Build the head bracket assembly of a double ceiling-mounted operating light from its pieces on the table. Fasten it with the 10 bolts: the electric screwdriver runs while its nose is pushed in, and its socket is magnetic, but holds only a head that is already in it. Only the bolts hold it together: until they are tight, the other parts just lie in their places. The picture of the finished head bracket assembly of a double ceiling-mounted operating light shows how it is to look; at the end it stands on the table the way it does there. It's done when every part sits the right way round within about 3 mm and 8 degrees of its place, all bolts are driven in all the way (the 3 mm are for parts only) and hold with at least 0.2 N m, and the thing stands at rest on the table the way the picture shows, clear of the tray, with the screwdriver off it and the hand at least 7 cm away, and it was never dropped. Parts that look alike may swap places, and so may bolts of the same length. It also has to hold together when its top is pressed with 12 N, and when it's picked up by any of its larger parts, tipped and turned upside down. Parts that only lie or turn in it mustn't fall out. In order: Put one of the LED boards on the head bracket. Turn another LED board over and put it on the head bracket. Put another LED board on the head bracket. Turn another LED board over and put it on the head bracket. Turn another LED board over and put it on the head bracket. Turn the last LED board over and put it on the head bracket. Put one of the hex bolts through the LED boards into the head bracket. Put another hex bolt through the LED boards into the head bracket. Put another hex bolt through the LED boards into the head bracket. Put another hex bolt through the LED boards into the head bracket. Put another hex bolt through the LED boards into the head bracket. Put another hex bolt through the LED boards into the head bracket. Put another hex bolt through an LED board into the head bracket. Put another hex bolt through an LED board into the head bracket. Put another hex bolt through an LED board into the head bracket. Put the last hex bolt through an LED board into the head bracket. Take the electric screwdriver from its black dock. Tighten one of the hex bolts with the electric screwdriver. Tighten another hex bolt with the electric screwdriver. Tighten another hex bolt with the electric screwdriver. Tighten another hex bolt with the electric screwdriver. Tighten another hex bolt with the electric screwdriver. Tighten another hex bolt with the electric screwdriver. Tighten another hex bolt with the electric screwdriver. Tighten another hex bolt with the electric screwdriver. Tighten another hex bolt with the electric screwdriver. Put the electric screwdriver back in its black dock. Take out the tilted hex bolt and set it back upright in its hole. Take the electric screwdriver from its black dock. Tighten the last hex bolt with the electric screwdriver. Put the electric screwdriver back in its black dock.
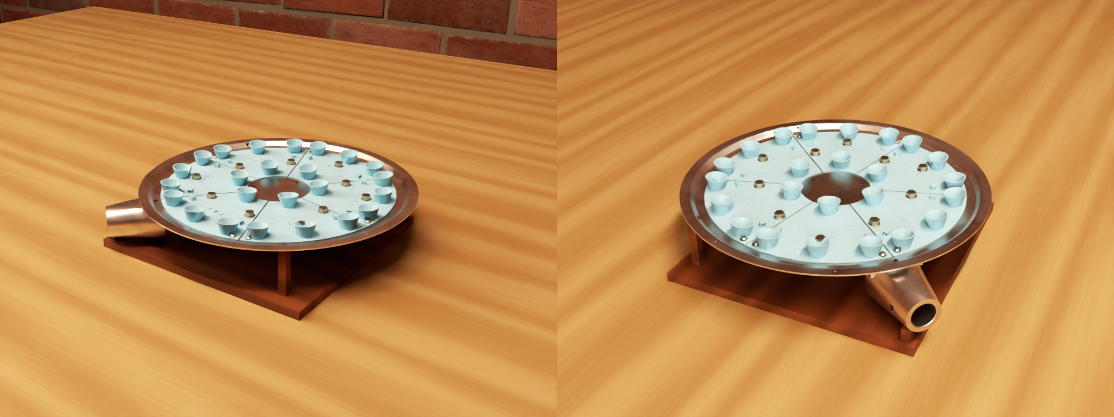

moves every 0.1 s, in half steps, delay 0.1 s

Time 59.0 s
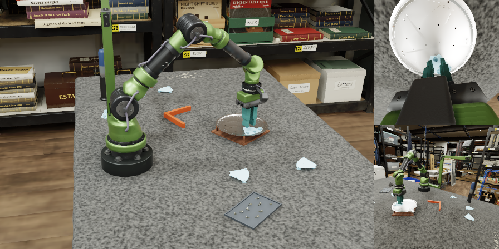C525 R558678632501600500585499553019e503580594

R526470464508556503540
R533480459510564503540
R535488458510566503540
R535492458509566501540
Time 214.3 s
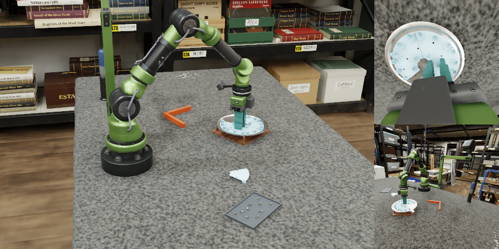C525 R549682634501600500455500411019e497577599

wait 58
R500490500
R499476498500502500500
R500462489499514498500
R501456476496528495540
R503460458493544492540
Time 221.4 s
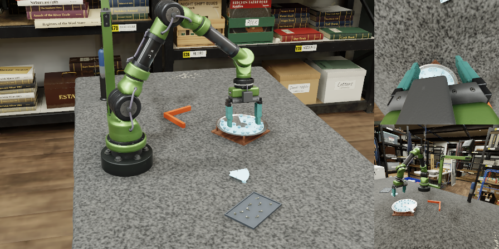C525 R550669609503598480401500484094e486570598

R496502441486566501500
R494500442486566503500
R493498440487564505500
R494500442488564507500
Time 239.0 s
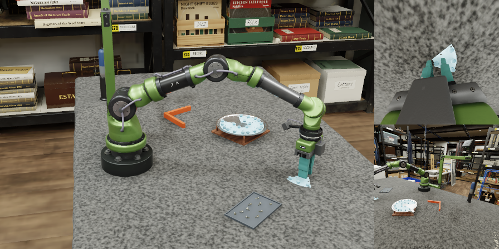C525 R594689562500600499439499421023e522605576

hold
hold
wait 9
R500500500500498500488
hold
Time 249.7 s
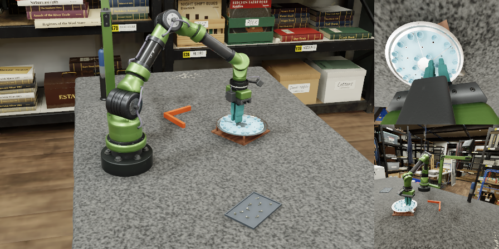C525 R548681646499600500444500583013e484583627

hold
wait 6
R500502500
hold
hold
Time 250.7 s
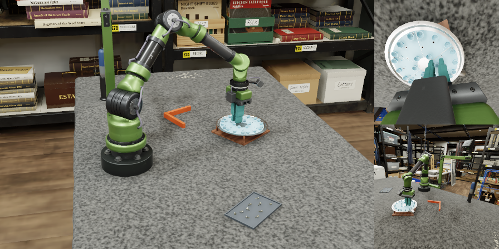C525 R548682646499600500444500583013e485584627

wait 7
R500500500500500500506
hold
hold
hold
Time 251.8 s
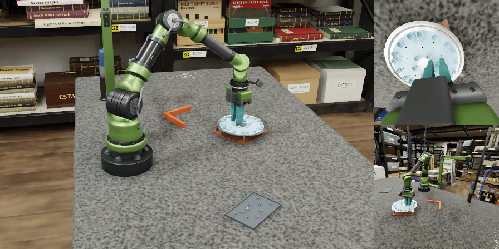C525 R548682646499600500444500583019e485584627

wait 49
R499488498
R500474496
R507456486500494500500
R516446474500486500521
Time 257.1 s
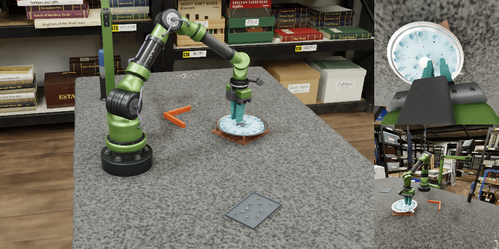C525 R548679646499600500444500583019e484582627

R529446450500476500500
R540452428500466500500
R543462414500458500500
R541470408500456500500
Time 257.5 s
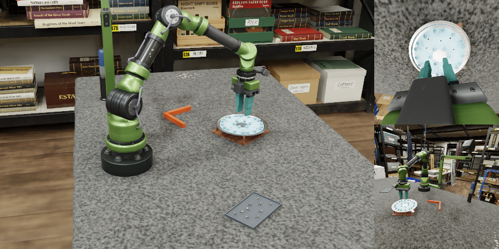C525 R554668635500600500431500572039e485578619

R542476404500456500500
R540480400500456500500
R532486397500456500500
R525488395499456498500
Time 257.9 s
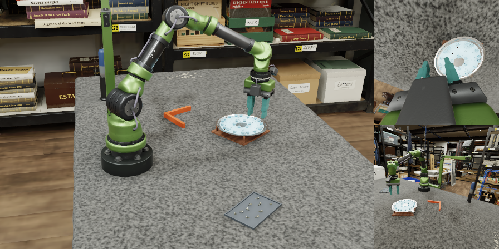C525 R563662615500600500411499546040e491576609

R521492397499456498500
R519494396498456501500
R517494396498456501500
R513494396500458500500
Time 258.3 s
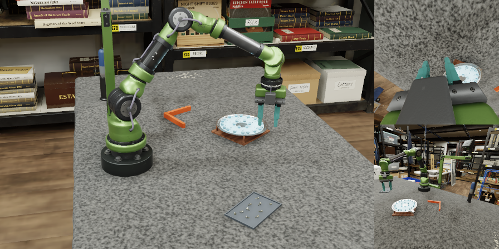C525 R568660592500600500401500514040e495575598

R507494394500458500500
R503494393500456500500
R498496393500456500500
R495496390500458500500
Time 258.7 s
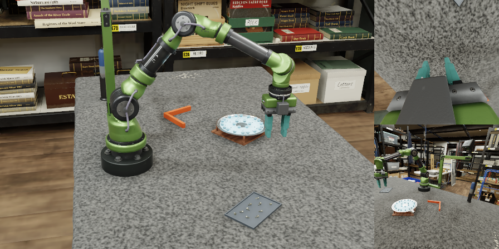C525 R569659569500600500402500482040e498576588

R489496390500458500500
R483496393500456500500
R478502395498456501500
R478506397498458501500
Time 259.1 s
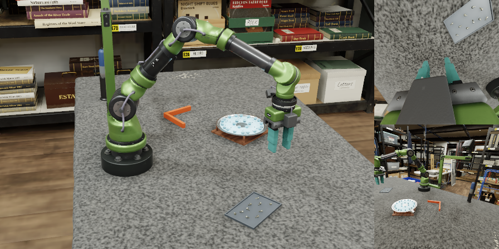C525 R567658545500600500412500452040e500577576

R475512400500458500500
R472520401500458500500
R469532411500462500500
R471542426500468500500
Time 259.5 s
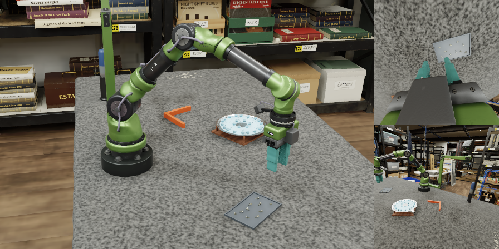C525 R561661523499600500432500427040e500580564

R480542454499480498500
R490536480499490498500
R496520495
hold
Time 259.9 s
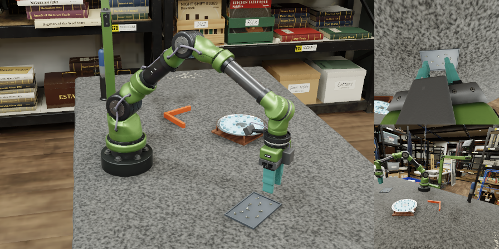C525 R557669512500600500445500416040e501583557

hold
R500500500
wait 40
R500500500498500501472
R500494504497496499500
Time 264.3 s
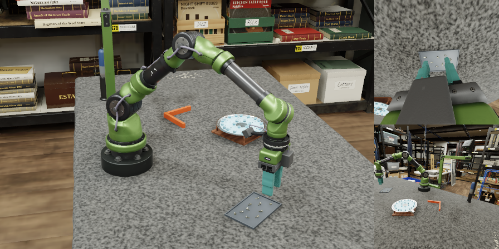C525 R557670512500600500445500416040e501583557

R501486513496488495500
R500494526493476488500
R497512540492462480500
R496528549492454473500
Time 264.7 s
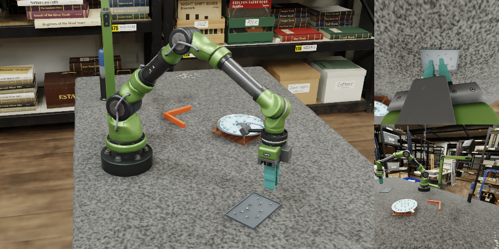C525 R557669515505600497453499412012e498579560

R495536552491452471500
R495544552493452471500
R495550547497454471500
R494546533498466479500
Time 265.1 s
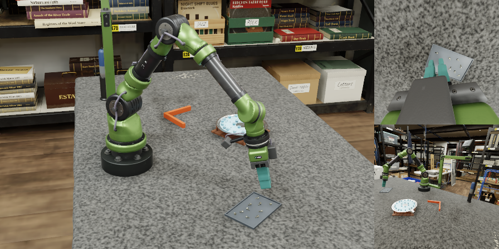C525 R556676526527596496487500401012e489573560

R493536516499482487500
R496522506500492496500
R499510503
hold
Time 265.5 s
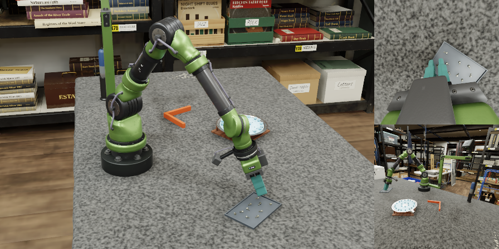C525 R554685530537593501504500400012e486574553

hold
hold
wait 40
R502504499500498500500
R503512501500496500500
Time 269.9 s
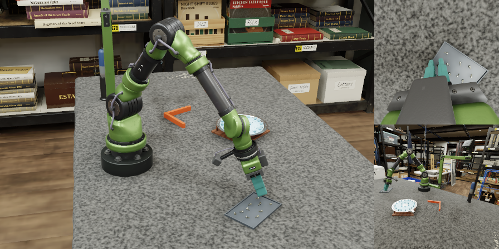C525 R555685531537593501505500400012e486574553

R503514501
R500512500
R500510500
R500510500
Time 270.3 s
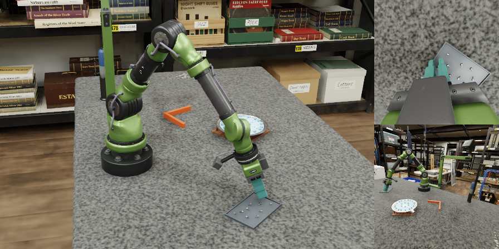C525 R555687531537593502506500400012e487575552

R500508500
hold
hold
hold
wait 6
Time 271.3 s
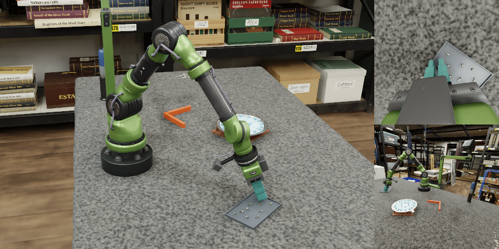C525 R555689531537593502506500400012e488576551

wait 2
R500500500500500500497
R500500500500500500507
hold
R500500500500500500507
R500500500500500500507
hold
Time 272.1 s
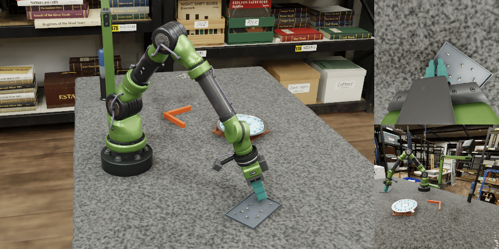C525 R555689531537593502506500400009e488576551

hold
R500500500500500500507
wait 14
R500498500
R500488500
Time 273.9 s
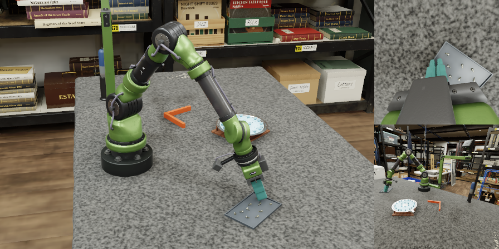C525 R555689531537593502506500400007e488576551

R501476504
R507462519
R515452537
R522452562500502500500
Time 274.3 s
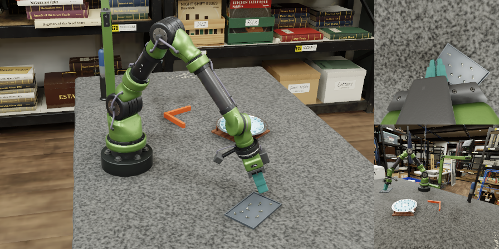C525 R556682533537593502506500400007e486574554

R527458584
R529468594500502500500
R529474594500502500500
R525480600500504500500
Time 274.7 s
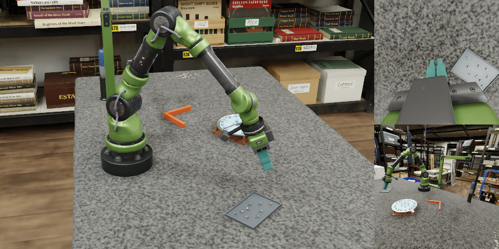C525 R562674551537593501505499400007e485569567

R520484604
R513490603
R508492600502502499500
R503494600502504499500
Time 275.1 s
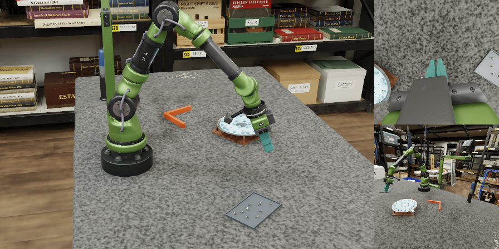C525 R566671574537593500503499400007e485567579

R499494601
R496494603500502500500
R491494602500502500500
R486496600500502500500
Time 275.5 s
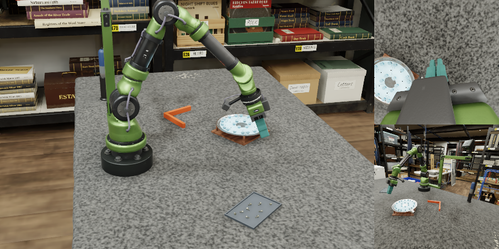C525 R565669596537593500501499400007e484567590

R482496600500502500500
R478498601501504502500
R473498601
R468500599502502499500
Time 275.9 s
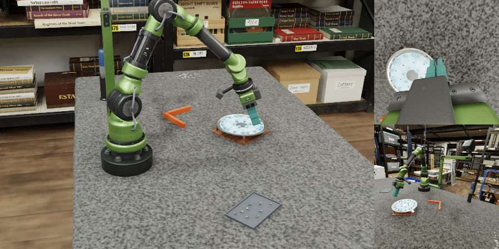C525 R561669618537593499498499400007e481568600

R464502598502502499500
R458500596500502500500
R454498596500502500500
R451498593500502500500
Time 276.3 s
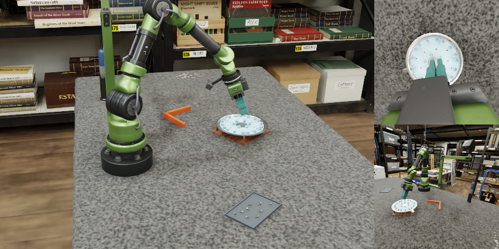C525 R552669639537593498497499400007e477569609

R448498592500502500500
R445500589
R443504585501504502500e484512530
R442506581e494512524
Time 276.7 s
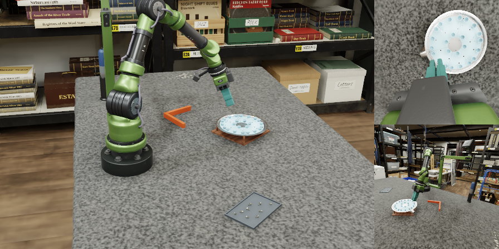C525 R541668659537593498495499400007e471571617

R440508582e502512521
R435510580502502499500e504514522
R431512575e504516522
R427518570500502500500e502520527
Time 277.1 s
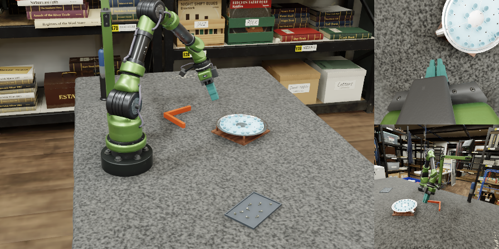C525 R527670676537593497493500400007e471574623

R425522566500502500500e503524533
R429532560500502500500e507528534
R440540550e511532534
R461540533
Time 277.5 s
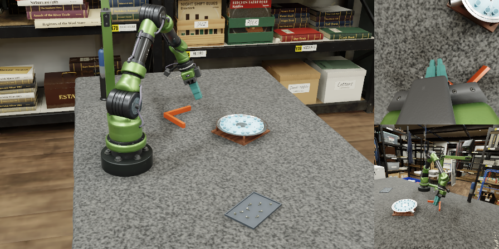C525 R512676690537593496491499400007e471579629

R479536517e509520518
R491522506
R498508501501502502500
hold
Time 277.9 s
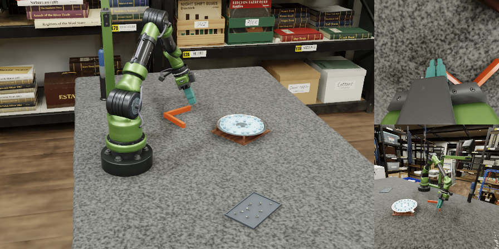C525 R507682693537593496491500400007e473583634

R502500499500500500500
hold
hold
hold
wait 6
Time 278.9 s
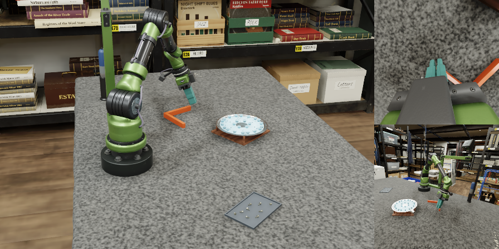C525 R508682693537593496491500400007e473583634

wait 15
R500504500501500502500
R500510500500498504500
R499512498500498506500
R500508500
R498506501
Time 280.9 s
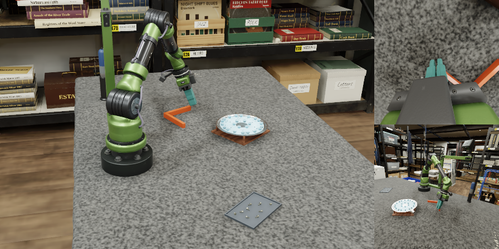C525 R508684693534594497492500400007e475584634

hold
hold
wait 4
R500502500499500503514
R500502500499500503503
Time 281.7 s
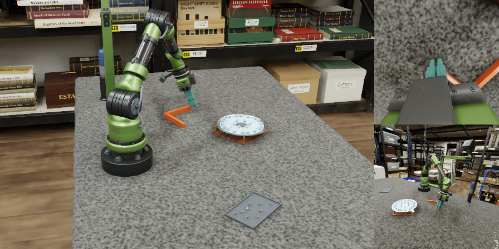C525 R508685693534594497492500400007e475584634

R500502500500500500500
hold
hold
R502500499
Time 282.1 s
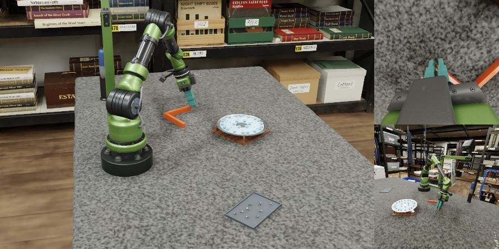C525 R507685693533594497492499400009e475584634

hold
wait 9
R500498500
R500492500501500504500
R500488500502500510504
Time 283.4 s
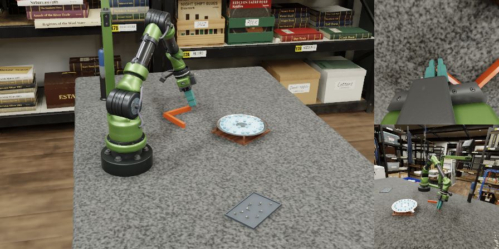C525 R508685693533594497492499400009e475584634

R502490499501500519500
R502496499503500529500
R504502499503500533500
R503504501503500535500
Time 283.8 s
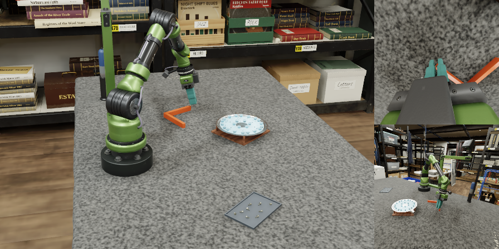C525 R508683693520598498492500400009e481584631

R503502501503500535500
R502502499503502535500
R500504500504502537500
R502504499504500537500
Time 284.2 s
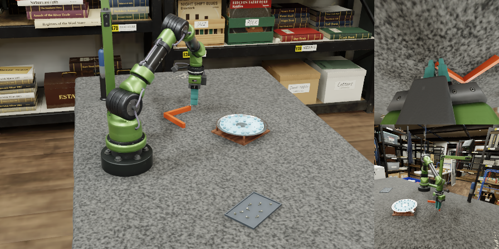C525 R508683693494600501491500400013e491589628

R502504499503500535500
R500504500503500535500
R500504500503500535500
R499504498503500535500
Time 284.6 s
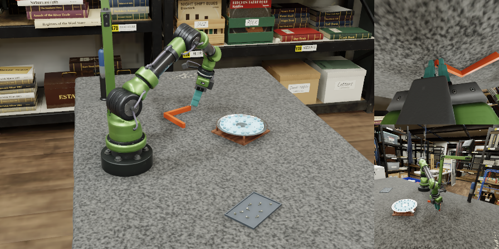C525 R508684693467594503491500400013e501597626

R499504498503500535500
R500504500503502535500
R500504500503502535500
R498504501503500535500
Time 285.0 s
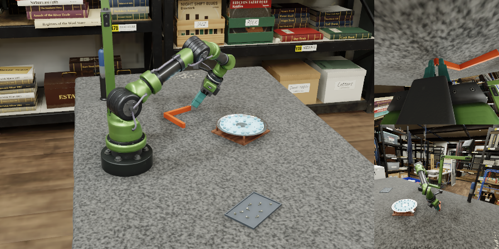C525 R508685693443582506490500400013e508608626

R500506500503500535500
R498506501504500531500
R496508500503500518500
R494510500501500508500
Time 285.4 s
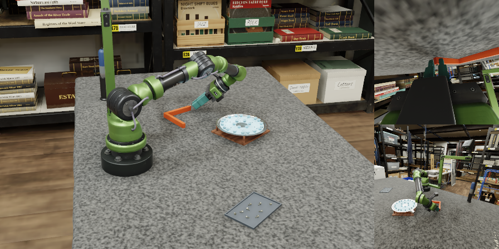C525 R508686693424565508490500400013e512621627

R492510501
R492508501
hold
R500500500500500500500
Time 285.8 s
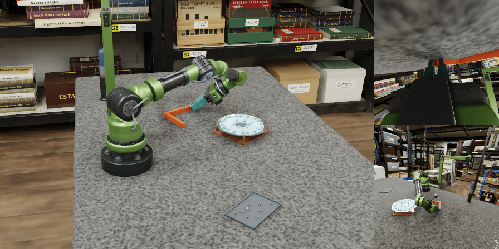C525 R506688693422562508490500400013e513623627

R500500500
hold
Re482486520
hold
hold
